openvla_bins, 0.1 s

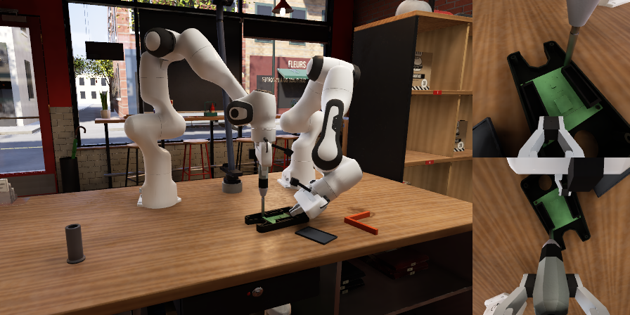R 98 46 1159, 1 98 19, 4 19 -98, 34. L 209 199 1161, -81 58 8, -3 -18 98, 0. Camera 451, 0 -98 -18

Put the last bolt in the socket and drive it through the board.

128 128 128 128 128 128 0 128 128 128 128 128 128 1
